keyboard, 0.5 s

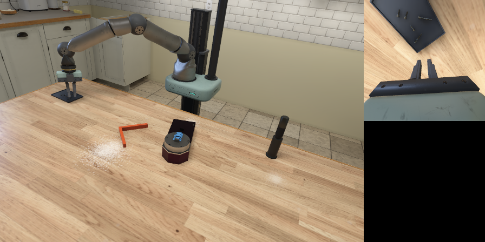R -527 564 1083, 1 99 -15, 89 6 45, 15. Base. Camera 617, 4 53 85, 100 -8 0

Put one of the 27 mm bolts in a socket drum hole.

> a34 f7 w18 e36
